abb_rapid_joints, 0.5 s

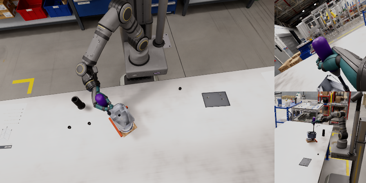R joints 56 15 12 107 87 65 -37, 503 -154 265, 44 86 -25, 89 -46 -3, 0, tips 13 44 100, 18 47 102, 4 36 100. Torso joints 431. Base. Camera 757 -41 870, -46 0 -89, 9 100 -4
MoveAbsJ [56.3,14.6,12.1,107.4,87.3,64.7,-37.0], vmax, fine, tool0;
g_MoveTo 0.0;
Set_thumb [13.2,43.8,100.2];
Set_index [18.4,46.9,102.0];
Set_middle [4.0,35.8,100.5];
Set_torso [430.7];
Set_base [0.0,0.0,0.0];

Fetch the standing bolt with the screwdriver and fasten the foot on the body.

MoveAbsJ [50.6,12.9,10.7,105.1,79.2,57.2,-29.8], vmax, fine, tool0;
Set_thumb [16.1,66.9,86.1];
Set_index [16.5,27.9,91.1];
Set_middle [3.9,35.8,102.2];
Set_base [0.0,-0.2,0.0];
